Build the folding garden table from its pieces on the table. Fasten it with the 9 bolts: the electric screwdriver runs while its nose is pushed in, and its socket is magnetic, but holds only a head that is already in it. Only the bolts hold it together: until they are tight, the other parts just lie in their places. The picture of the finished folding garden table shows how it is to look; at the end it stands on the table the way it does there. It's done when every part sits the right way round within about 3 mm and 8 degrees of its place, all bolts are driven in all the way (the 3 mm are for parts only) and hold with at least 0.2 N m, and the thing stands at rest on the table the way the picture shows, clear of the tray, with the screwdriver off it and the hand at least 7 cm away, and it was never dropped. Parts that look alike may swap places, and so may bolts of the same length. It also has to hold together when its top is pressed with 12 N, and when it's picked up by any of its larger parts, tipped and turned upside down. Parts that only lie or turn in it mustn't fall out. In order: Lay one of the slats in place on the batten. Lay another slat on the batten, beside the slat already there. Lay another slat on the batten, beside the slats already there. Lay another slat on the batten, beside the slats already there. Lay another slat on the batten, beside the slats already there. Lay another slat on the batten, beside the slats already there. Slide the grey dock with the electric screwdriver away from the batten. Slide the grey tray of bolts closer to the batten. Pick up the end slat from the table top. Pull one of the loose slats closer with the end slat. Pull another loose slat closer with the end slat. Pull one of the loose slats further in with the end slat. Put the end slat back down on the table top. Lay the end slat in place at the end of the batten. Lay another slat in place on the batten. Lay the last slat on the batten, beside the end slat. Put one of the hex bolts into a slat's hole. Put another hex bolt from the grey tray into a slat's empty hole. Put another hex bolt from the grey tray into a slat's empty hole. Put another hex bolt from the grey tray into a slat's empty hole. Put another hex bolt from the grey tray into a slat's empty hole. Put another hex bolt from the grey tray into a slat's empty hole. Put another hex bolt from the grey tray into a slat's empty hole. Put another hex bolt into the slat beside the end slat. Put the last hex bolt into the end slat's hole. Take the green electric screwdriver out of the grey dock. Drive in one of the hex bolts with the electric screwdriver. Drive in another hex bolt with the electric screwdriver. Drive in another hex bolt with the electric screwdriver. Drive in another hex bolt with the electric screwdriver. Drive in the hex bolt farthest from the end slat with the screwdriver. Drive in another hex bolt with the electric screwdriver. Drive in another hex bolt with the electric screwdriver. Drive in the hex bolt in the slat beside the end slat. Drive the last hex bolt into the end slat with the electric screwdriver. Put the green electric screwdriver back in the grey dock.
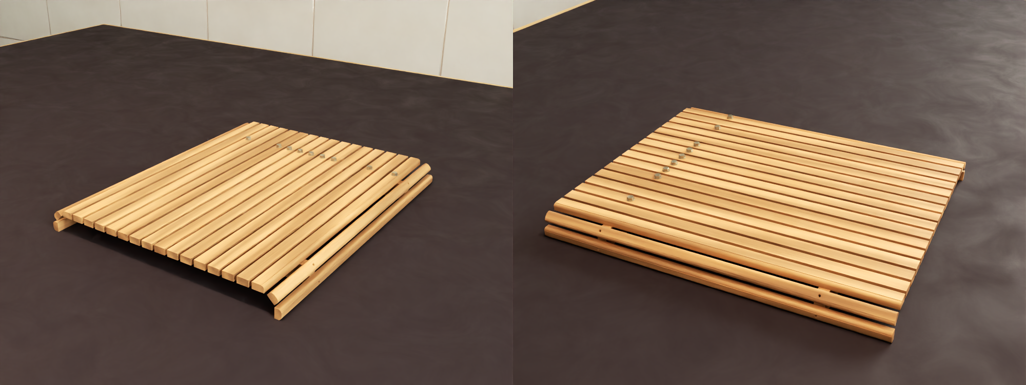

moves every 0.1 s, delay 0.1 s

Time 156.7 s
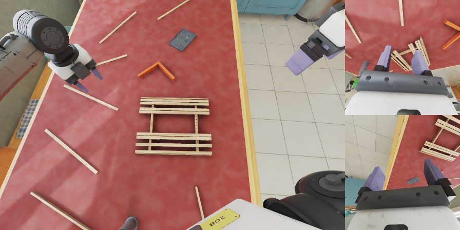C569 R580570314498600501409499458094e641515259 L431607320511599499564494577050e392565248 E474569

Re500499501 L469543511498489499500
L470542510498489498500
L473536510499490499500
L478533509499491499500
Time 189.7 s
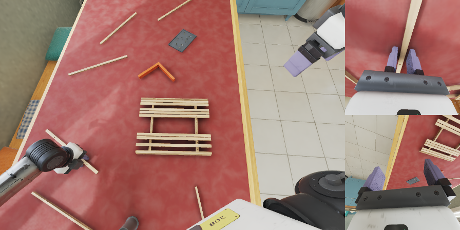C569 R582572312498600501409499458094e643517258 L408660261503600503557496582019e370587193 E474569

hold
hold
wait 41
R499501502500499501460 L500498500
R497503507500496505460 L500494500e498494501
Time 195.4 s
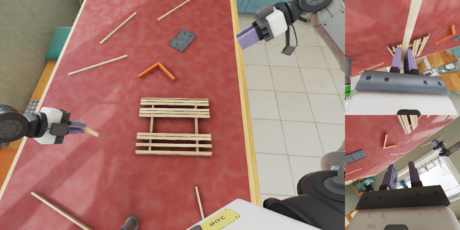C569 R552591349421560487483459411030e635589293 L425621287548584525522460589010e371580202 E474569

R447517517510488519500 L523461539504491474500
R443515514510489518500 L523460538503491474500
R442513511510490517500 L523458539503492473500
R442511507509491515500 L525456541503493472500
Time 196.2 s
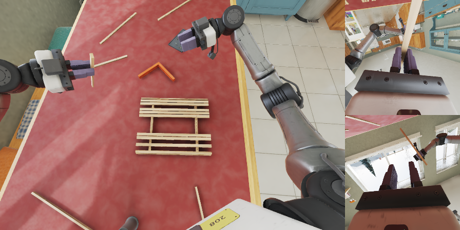C569 R505602358407522471527488404030e592618308 L445585321585527545468458585010e381588225 E474569

R444502491508494511500 L516469527501498480500
R444501489508494511500 L512478519500499486500
R445500486508494511500 L507487511500500492500
R445499483508494511500 L502495504500500496500
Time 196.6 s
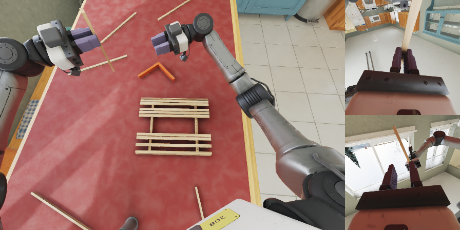C569 R481603355407510463537505407030e572622309 L451571332588502547455469584010e389593236 E474569

R447498482508495509500
R452497482507496508500 L500501500
R461496484506496507500e470497497
R474498489504497505500
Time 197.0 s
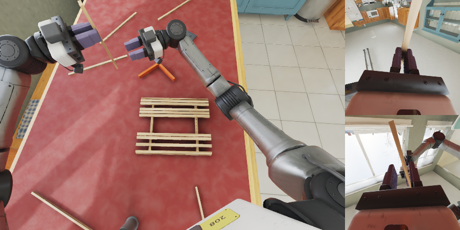C569 R459602348410501456543521412030e553623308 L452570334588498547454471584010e390593237 E474569

R485498494503499503500
hold
R499500499500500500500
hold
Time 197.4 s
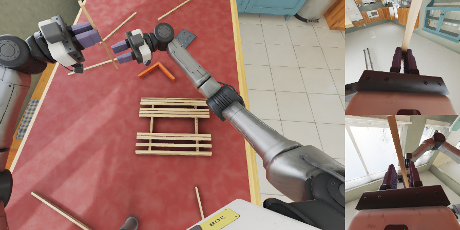C569 R451601344411499454544527414030e547622307 L452570334588498547454471584010e390593237 E474569

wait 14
R500500500500500500492
R498500500
R496500499
R494500497
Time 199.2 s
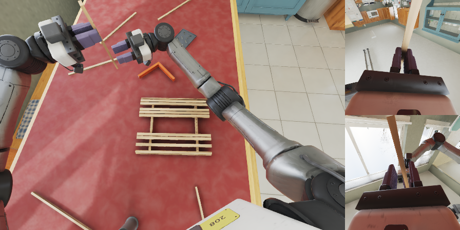C569 R451602344411499454544527414030e547622307 L452570334588498547454471584010e390593237 E474569

R493500496
R493500496
R494500497
hold
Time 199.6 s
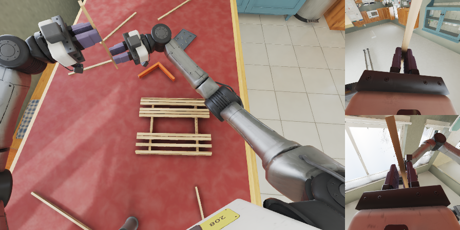C569 R448602343411499454544527414022e545622307 L452570334588498547454471584010e390593237 E474569

R499500500
R500500500500501500478
hold
R500501500500500500500
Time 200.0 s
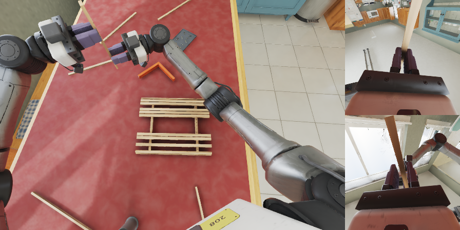C569 R447602342411499454544527414022e544622306 L452570334588498547454471584010e390593237 E474569

hold
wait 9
L500499500500500500515
L500500500500500500509
hold
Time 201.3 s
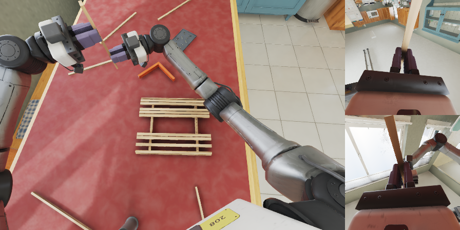C569 R447602342411498454544527414011e544622306 L452570334588499548454471584010e390593237 E474569

hold
L500500500
hold
L500500500500500500530
L497499498500500501500
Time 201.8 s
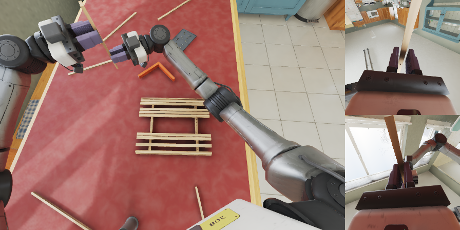C569 R447602342411499454544527414011e544622306 L452570334588499548454470584019e390593237 E474569

L495498496499499502500
L493491493497498507500e487477492
L493482491494496512500
L494473489492494518500
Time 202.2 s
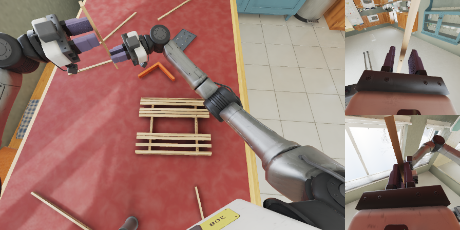C569 R448602342411499454544527414011e544622306 L450567332587506549455470584038e388590235 E474569

L497471489490493521500
L498474490491494518500
L499483494494495512500
L500492497497497506500
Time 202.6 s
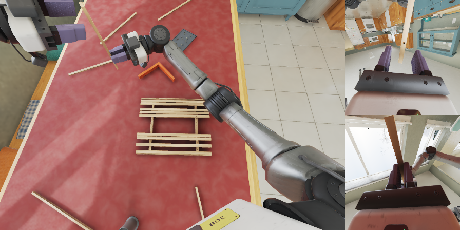C569 R447602342411499454544527414011e545622306 L449557327576535555455469583049e382563231 E474569

hold
hold
L500500500
hold
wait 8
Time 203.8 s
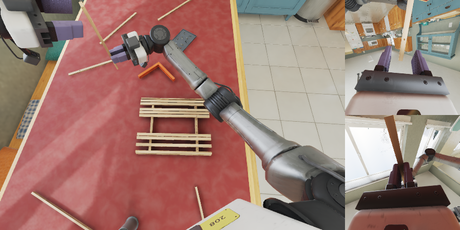C569 R447602342411499454544527414011e544622306 L449556327575537555454469583049e382562231 E474569

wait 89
R502501498504500499500 L497500499
R505503494509499499500 L494500497
R509506489517498498500 L491500495
R513510484524497497500 L490500494
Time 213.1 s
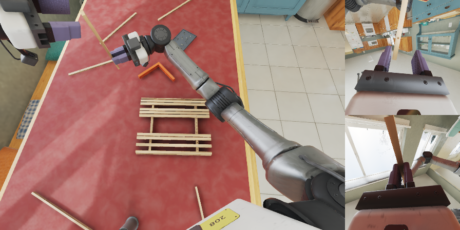C569 R449603341411504454545534417011e546623306 L447556326575537555454469583049e381562230 E474569

R518514480532495496500 L491500495
R521517477539492495500 L493500496
R522520476541489494500e531497507 L495500498
R521522476541486493500
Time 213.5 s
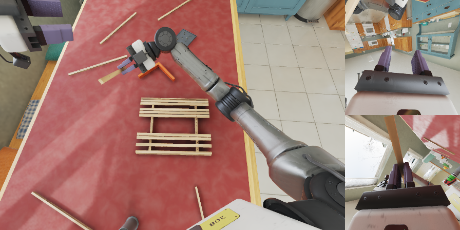C569 R456609332416532455553566447011e556624307 L444556324575537555454469583049e380563228 E474569

R521524477540482493500
R521524478538479492500
R521525480535478491500
R521524481533477491500
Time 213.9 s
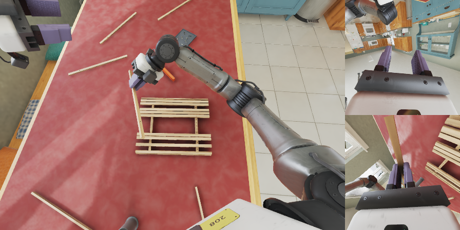C569 R465619322433564463567574505011e566621310 L443555324575537555454469583049e379563228 E474569

R520523482531474490500
R520522482529471489500
R519519482527469487500
R519518482525468486500
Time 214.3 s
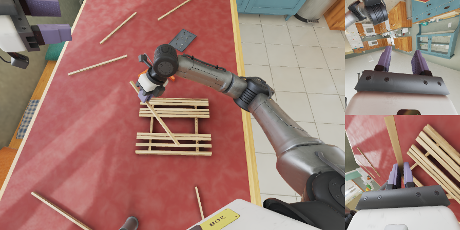C569 R474629314456586475563549560011e571617313 L443555324575537555454469583049e379563228 E474569

R518520484523467485500
R519525485520466483500
R517529486516469484500
R514530488512473486500e492494503
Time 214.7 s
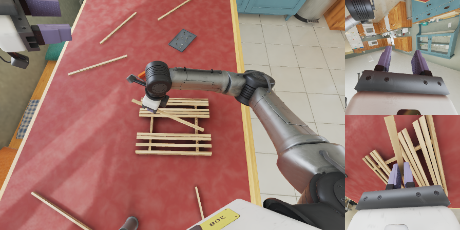C569 R483640307488599493526510596011e569611317 L443555324575537555454469583049e379563228 E474569

R510526491508480489500e493489506
R507519495505487492500
R503510498502493496500
hold
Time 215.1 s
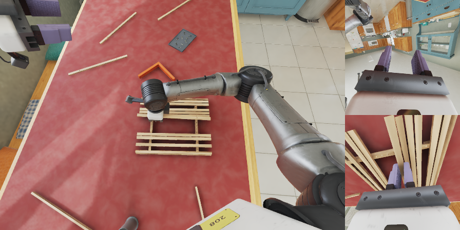C569 R486648304501600501506499600011e566608318 L443555324575537555454469583049e379563228 E474569

R500500499
hold
hold
hold
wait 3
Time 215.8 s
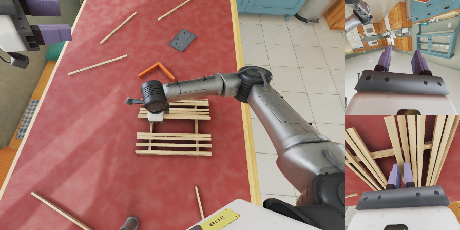C569 R486648304501600500505500600011e566608318 L443555324575537555454469583049e379563228 E474569

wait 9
R500501500
R500502500
R501504500
R501506500
R501507500
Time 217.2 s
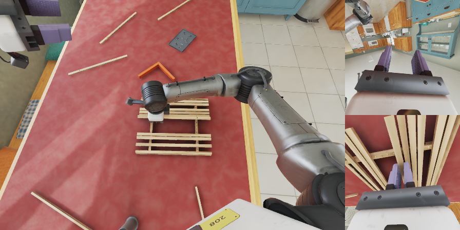C569 R486649304501600500505500600011e566608318 L443555324575537555454469583049e379563228 E474569

R500507500
R500505500501500500500
R500503500
hold
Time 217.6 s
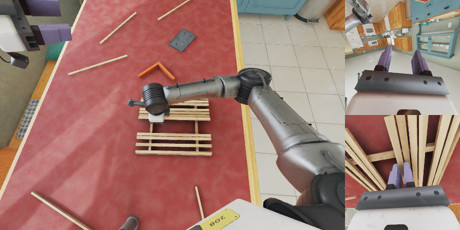C569 R486652304501600501505499600011e567610317 L443555324575537555454469583049e379563228 E474569

R500501500
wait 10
R500500500500500500514
R500500500500500500505
hold
hold
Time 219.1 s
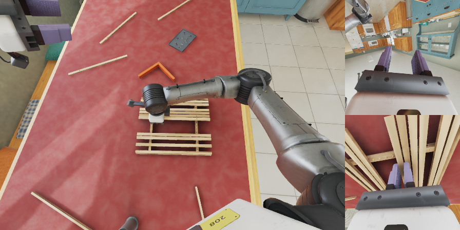C569 R486652304501600501505499600011e567610317 L443555324575537555454469583049e379563228 E474569

hold
hold
hold
hold
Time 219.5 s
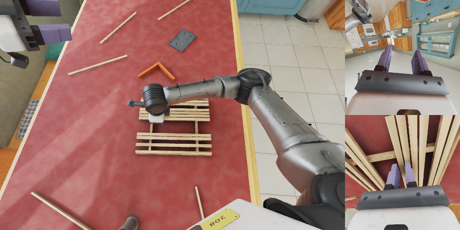C569 R486652304501600501505499600016e567610317 L443555324575537555454469583049e379563228 E474569

R500497500
R500491500
R500484500
R500476500e498480509
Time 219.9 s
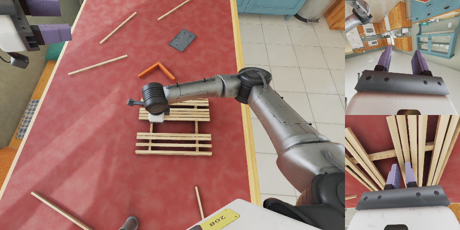C569 R486650304501600501505499600016e567609318 L443555324575537555454469583049e379563228 E474569

R500474500e497474512
R500478501
R500487500
R500494499
